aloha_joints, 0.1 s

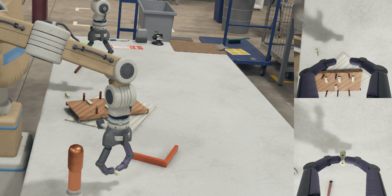R joints 101 52 -121 77 -67 10 81, 420 -467 45, 1 0 -100, 82 57 0, 8, tips 0 -13 129, 0 11 130. L joints 115 40 -116 112 -74 12 1, 373 290 131, 0 0 -100, 93 37 0, 30, tips 0 23 130, 0 -23 131. Torso joints 452. Base. Camera 319 -1655 739, 13 92 -36, 99 -11 9
[1.999, 0.702, -2.021, 1.956, -1.288, 0.205, 0.023, 0.24, 0.000, 0.023, 0.130, 0.000, -0.023, 0.131, 1.761, 0.913, -2.115, 1.348, -1.170, 0.177, 1.408, 0.06, 0.000, -0.013, 0.129, 0.000, 0.011, 0.130, 0.452, 0.000, 0.000, 0.000]

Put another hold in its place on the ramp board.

[1.971, 0.699, -2.031, 1.949, -1.270, 0.180, 0.019, 0.24, 0.000, 0.023, 0.130, 0.000, -0.023, 0.130, 1.826, 0.917, -2.098, 1.362, -1.251, 0.200, 1.403, 0.00, 0.000, -0.009, 0.127, 0.000, 0.004, 0.126, 0.463, 0.000, 0.000, 0.000]
